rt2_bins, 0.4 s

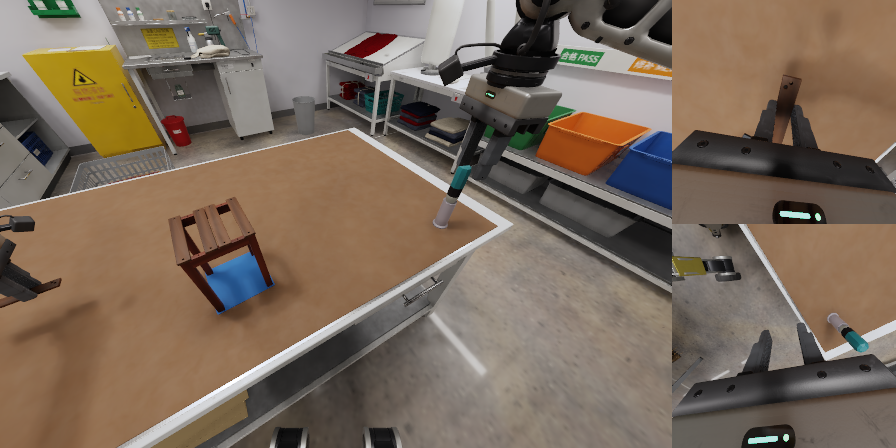R 461 -230 334, 0 0 -100, 99 16 0, 36. L 363 640 103, 0 0 -100, -85 -53 0, 22. Base. Head 0 44. Camera 122 0 525, 72 0 -70, 0 -100 0

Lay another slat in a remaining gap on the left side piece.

0 125 123 128 128 127 125 172 135 124 128 128 129 125 211 128 128 175 128 128
